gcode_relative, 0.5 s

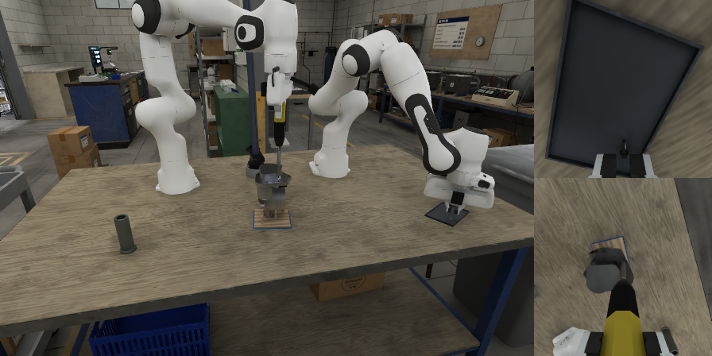R 465 -11 1150, 0 0 -100, 90 -43 0, 30. L 554 592 798, 0 -1 -100, 69 72 -1, 11. Camera 1310 -239 1325, -89 20 -40, 22 98 -1

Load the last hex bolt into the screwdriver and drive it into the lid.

T1 G91 G1 X0.0 Y0.0 Z0.0 A0.0 B0.0 C0.0 S0.0
T2 G91 G1 X-0.3 Y0.5 Z-1.6
